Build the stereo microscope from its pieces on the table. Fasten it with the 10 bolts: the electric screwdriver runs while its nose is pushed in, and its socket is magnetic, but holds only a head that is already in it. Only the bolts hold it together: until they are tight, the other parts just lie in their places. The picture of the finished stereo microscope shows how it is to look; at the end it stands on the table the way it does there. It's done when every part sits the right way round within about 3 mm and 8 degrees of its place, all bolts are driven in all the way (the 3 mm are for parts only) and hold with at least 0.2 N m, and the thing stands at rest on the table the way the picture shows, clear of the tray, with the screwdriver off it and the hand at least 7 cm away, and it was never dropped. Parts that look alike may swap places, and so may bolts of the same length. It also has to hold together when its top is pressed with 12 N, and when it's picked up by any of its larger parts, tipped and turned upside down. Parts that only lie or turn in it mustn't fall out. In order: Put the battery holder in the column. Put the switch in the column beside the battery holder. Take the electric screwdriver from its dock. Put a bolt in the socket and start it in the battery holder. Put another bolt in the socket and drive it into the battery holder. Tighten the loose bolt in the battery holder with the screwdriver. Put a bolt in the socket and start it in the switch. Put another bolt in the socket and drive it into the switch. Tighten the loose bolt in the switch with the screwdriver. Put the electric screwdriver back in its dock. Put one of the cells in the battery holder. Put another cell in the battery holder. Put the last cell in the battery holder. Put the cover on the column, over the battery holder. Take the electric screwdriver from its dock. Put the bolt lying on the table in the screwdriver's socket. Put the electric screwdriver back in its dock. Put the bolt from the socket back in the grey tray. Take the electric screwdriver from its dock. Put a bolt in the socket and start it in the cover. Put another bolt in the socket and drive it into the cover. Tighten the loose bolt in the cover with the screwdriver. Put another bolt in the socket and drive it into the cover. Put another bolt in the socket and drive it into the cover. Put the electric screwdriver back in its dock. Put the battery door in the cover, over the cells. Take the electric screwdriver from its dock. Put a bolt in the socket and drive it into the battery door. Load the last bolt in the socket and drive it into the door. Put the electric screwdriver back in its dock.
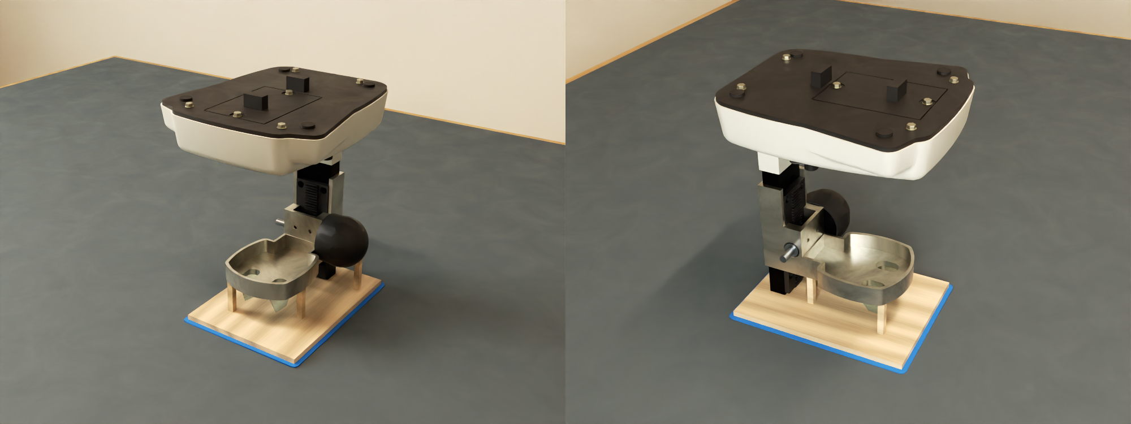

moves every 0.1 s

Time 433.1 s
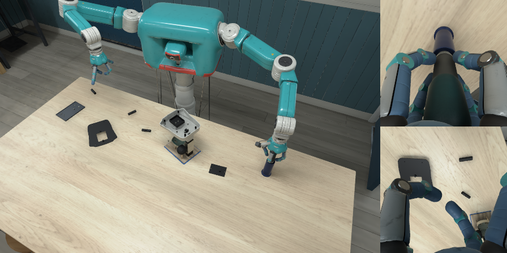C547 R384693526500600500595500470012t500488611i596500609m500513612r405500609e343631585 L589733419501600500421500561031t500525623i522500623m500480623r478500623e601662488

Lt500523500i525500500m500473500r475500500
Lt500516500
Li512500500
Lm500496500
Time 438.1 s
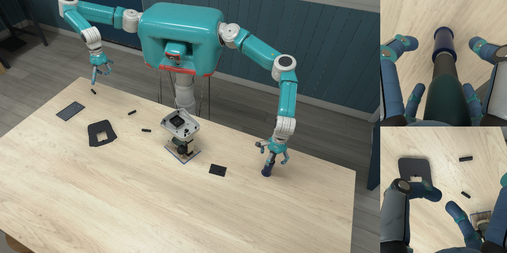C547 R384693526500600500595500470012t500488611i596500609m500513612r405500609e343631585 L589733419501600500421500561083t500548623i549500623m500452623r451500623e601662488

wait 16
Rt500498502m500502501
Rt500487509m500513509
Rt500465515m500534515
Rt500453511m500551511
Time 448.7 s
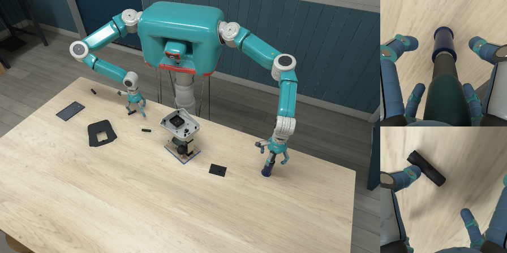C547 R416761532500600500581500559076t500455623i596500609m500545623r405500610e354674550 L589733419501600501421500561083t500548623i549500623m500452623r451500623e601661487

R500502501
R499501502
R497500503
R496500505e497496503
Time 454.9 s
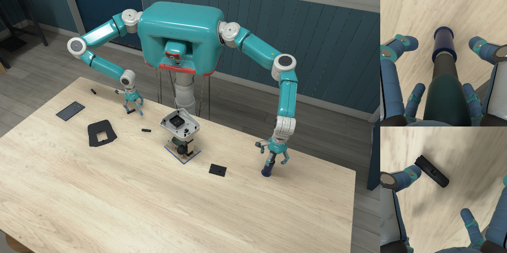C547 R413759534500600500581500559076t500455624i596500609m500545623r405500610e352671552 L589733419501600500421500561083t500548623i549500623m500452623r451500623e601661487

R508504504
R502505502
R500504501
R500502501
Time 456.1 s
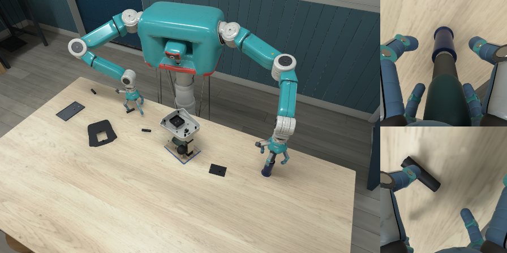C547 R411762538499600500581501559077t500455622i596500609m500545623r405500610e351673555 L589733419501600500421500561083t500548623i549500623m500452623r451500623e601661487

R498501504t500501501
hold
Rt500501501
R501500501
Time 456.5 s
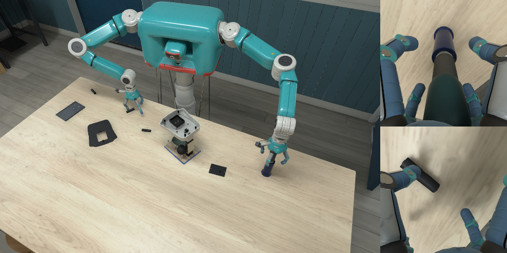C547 R411762539499600500581501559077t500455623i596500609m500545623r405500610e350673556 L589733419501600500421500561083t500548623i549500623m500452623r451500623e601661487

R501499500
R501497500t500502501
R500493500e499493498
R498490498t500501500
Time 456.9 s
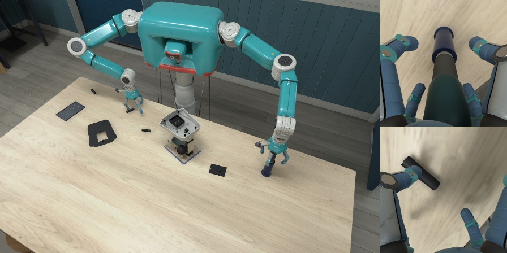C547 R411760539500600501581500559075t500456624i596500609m500545623r405500610e350672556 L589733419501600501421500561083t500548623i549500623m500452623r451500623e601661487

R492493491
R487497487t500499499
R485499485
R487499488
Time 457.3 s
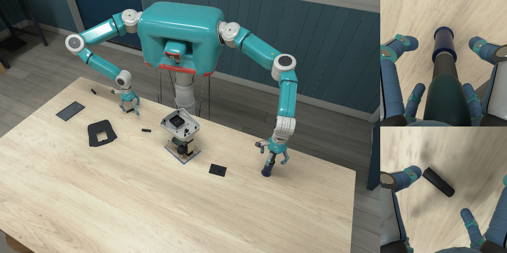C547 R405759533500600501581500559076t500456623i596500609m500545623r405500610e349668556 L589733419501600500421500561083t500548623i549500623m500452623r451500623e601661487

R493499494
hold
hold
hold
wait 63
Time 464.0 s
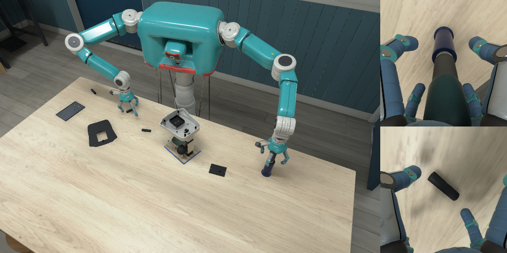C547 R404760532500600501581500559076t500455623i596500609m500545623r405500610e349667557 L589733419501600500421500561083t500548623i549500623m500452623r451500623e601661487

R501499500499500500500
R501501501498500499500
R500504502498500499500
R500507502
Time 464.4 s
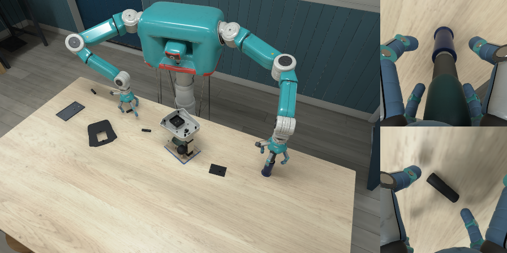C547 R405761533501600499581500559076t500455623i596500609m500545623r405500610e348668558 L589733419501600500421500561083t500548623i549500623m500452623r451500623e601661487

R500507501e502504499
R501505501
R502503501
hold
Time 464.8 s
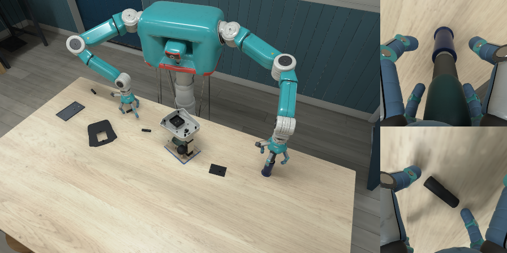C547 R405764533501600499581500559076t500455623i596500609m500545623r405500610e349670557 L589733419501600500421500561083t500548623i549500623m500452623r451500623e601661487

R500499500
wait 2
Rt500503500m500497500r499500499
Rt500512500m500488500
Rt500512500
Rt500512500m500488500r498500498
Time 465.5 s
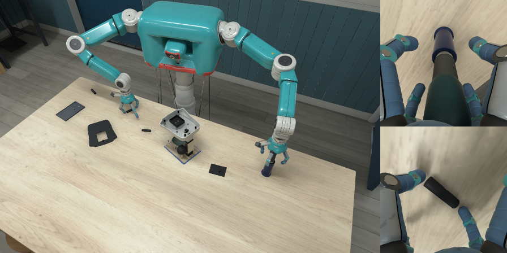C547 R405764533501600499581500559059t500464623i596500609m500537623r406500610e349670557 L589733419501600501421500561083t500548623i549500623m500452623r451500623e601661487

Rt500502500m500497500
Rt500505499i498500502m500492498r499500499
Rt500509497i495500504m500487496r502500502
Rm500487496r505500504
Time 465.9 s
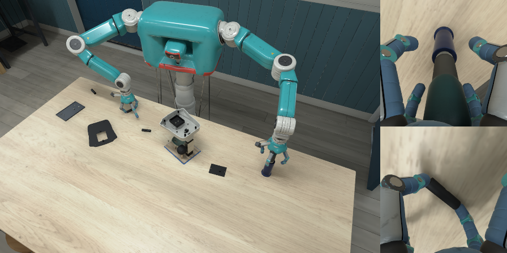C547 R405764533501600499581500559049t500469623i595500610m500531623r407500611e349670557 L589733419501600501421500561083t500548623i549500623m500452623r451500623e601661487

Ri495500504r506500505
Ri495500504r506500504
Ri495500504r505500503
Ri494500504r504500502
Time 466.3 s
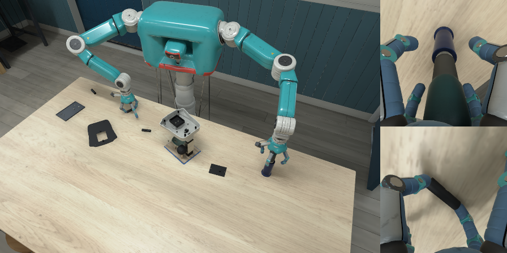C547 R405764533501600498581500559048t500470622i589500615m500531623r414500616e349670557 L589733419501600501421500561083t500548623i549500623m500452623r451500623e601661487

Ri494500504r506500503
Ri495500503r506500503
Ri495500503r506500503
Rr506500503
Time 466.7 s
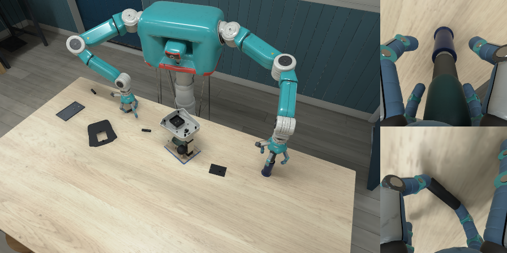C547 R405764533501600498581500559048t500470622i583500619m500531623r420500619e349670557 L589733419501600501421500561083t500548623i549500623m500452623r451500623e601661487

Ri496500502
hold
Rr502500501
Ri498500501
Ri498500501
Ri498500501
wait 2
R500497500i499500500
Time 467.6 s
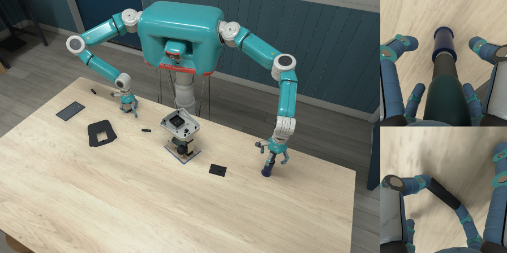C547 R405764533501600498581500559048t500470622i577500621m500531623r425500622e349670557 L589733419501600501421500561083t500548623i549500623m500452623r451500623e601661487

R500492500
R502485499500499500500i499500500
R507476496500496500500
R514470490500492500500e504483485
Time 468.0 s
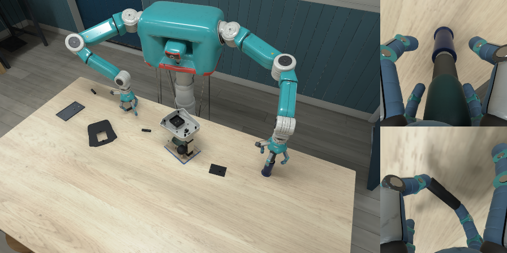C547 R406758532501600498579500561047t500470622i576500622m500531623r425500622e349667557 L589733419501600501421500561083t500548623i549500623m500452623r451500623e601661487

R522467480500486500500
R529466473500481500500
R532466469500479501500
R533467468500478501500e525480462
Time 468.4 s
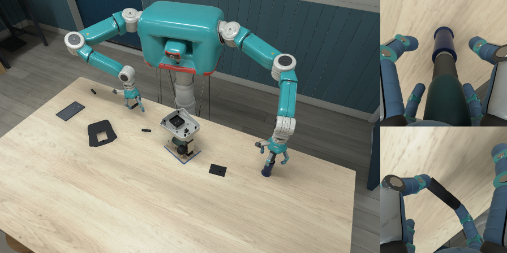C547 R417744521501600498561501579047t500470622i576500622m500530623r425500622e355659544 L589733419501600500421500561083t500548623i549500623m500452623r451500623e601661487

R534468467500478500500
R535468467500478500500
R537467468500478500500
R537466469500478501500
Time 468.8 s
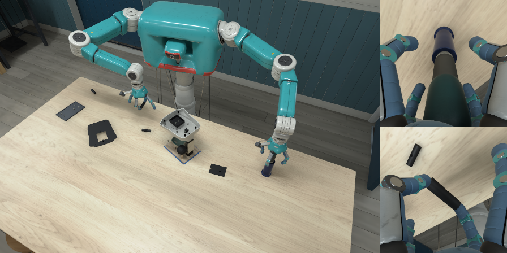C547 R432731507501600499532501595047t500470622i576500622m500530623r425500622e368651529 L589733419501600500421500561083t500548623i549500623m500452623r451500623e601661487

R537466470500478501500e534480475
R535467471500478500500 Le500502500
R532468470500478500500e532484483
R532469469500477500500
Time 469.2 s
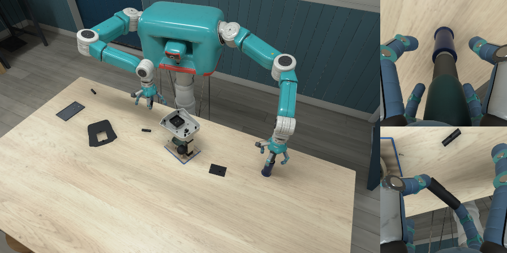C547 R447718494500600500499500600047t500470622i576500622m500530622r425500622e383644520 L589733419501600500421500561083t500548623i549500623m500452623r451500623e601662487

R534470465499476500500
R536478464499476500500 L501501501501500500500
R538485464500475501500t500508498
R540489464500474501500
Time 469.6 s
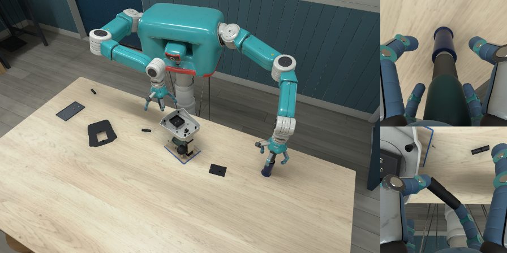C547 R463708479500600500463500593047t500470623i576500622m500530622r425500622e401642513 L589733419501600501421500561083t500548623i549500623m500452623r451500623e601662487

R539491464499474500500
R534492468499476500500 L501501502
R526494477499482500500
R517495486499489500500
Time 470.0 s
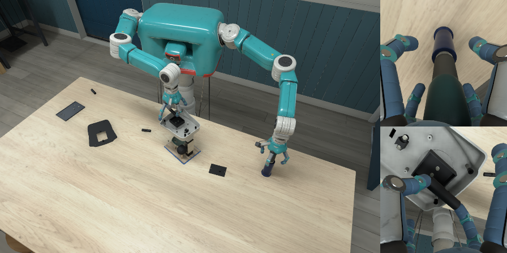C547 R477705467500600500436500577047t500470623i576500622m500530622r425500622e422645511 L589733419501600501421500561083t500548623i549500623m500452623r451500623e601662487

R508497494499495500500
R502498498
hold
hold
hold
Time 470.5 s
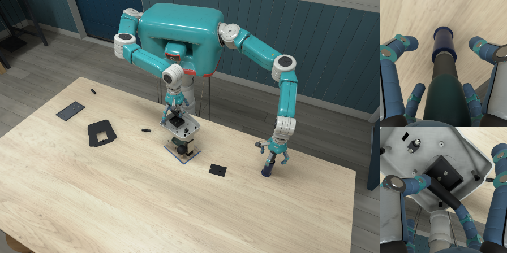C547 R480705464500600499431500572047t500470623i576500622m500530622r425500622e425645511 L589733419501600501421500561083t500548623i549500623m500452623r451500623e601662487

hold
hold
hold
hold
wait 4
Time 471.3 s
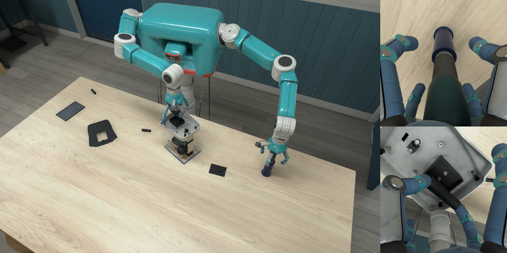C547 R480705464500600499431500572047t500470623i576500622m500530622r425500622e425645511 L589733419501600501421500561083t500548623i549500623m500452623r451500623e601662487

hold
hold
hold
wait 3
R501503501499500499500
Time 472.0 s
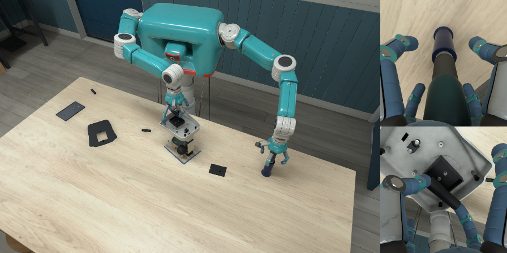C547 R480705464500600499431500572047t500470623i576500622m500530622r425500622e425645511 L589733419501600501421500561083t500548623i549500623m500452623r451500623e601662487

R502512501496500496500
R502518502494500494500
R501517502496500496500
R501513502498499498500
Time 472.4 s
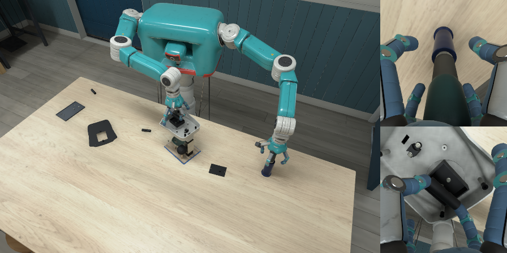C547 R480711464506600494431509572047t500470623i576500622m500530622r425500622e420648511 L589733419501600501421500561083t500548623i549500623m500452623r451500623e601662487

R502509502
R501505502500500500500
R500501502
R499498501502500502500
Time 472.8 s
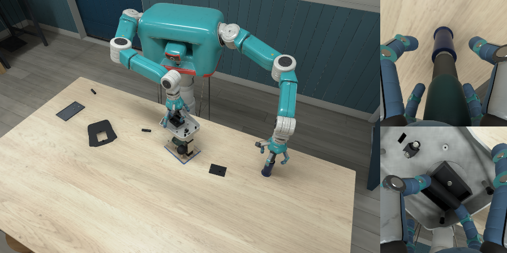C547 R481715465507600493431510572047t500470623i576500622m500530622r425500622e419650511 L589733419501600501421500561083t500548623i549500623m500452623r451500623e601662487

R500499501506500506500m500490498
R501500501507500507500
hold
R500498501
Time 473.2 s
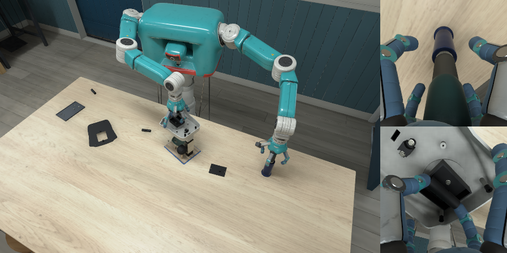C547 R481715465500600500431500572047t500469623i576500622m500529623r425500622e425651511 L589733419501600501421500561083t500548623i549500623m500452623r451500623e601662487

hold
hold
hold
R500500501
